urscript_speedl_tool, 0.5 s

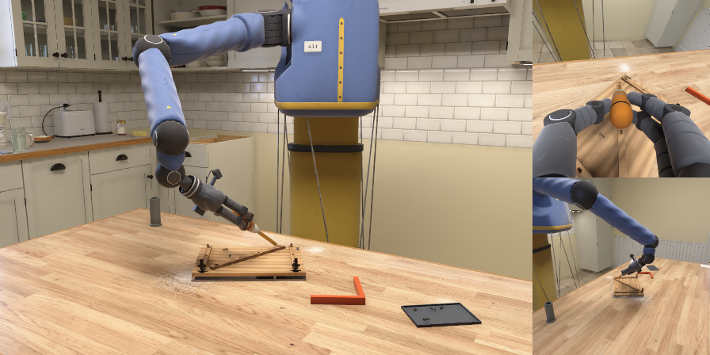R -73 385 1344, 67 61 42, 59 -8 -81, 18, tips 0 -25 175, 15 18 177, -15 14 176. Base. Camera 523, 0 19 98, 100 0 0

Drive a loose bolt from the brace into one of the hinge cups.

speedl(in_tool([-0.001, 0.001, -0.064, -0.01, -0.08, -0.01]), a=5)
rq_move(249)
set_thumb([0.000, 0.000, 0.000])
set_index([0.000, 0.000, 0.000])
set_middle([0.000, 0.000, 0.000])
set_base([0.000, 0.000, 0.000])
